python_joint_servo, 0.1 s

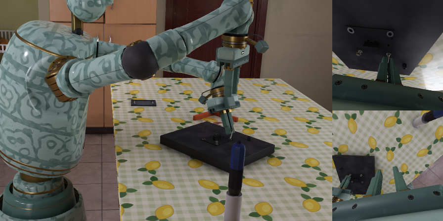R joints 138 51 -98 75 -132 144 7, 570 -380 293, 0 0 -100, -63 -78 0, 26. L joints 102 0 -87 56 108 -73 11, 666 -98 69, 21 -43 -88, 90 44 0, 4. Torso joints 167. Base. Camera 211 -1537 617, 15 94 -31, 99 -14 4
right.servo_j([2.416, 0.893, -1.711, 1.308, -2.304, 2.506, 0.123])
right.gripper.move(0.026)
left.servo_j([1.781, 0.001, -1.510, 0.980, 1.893, -1.271, 0.192])
left.gripper.move(0.004)
torso.move(0.167)
base.move(0.000, 0.000, 0.000)

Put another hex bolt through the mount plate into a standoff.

left.servo_j([1.776, 0.000, -1.511, 0.978, 1.888, -1.267, 0.190])
left.gripper.move(0.000)
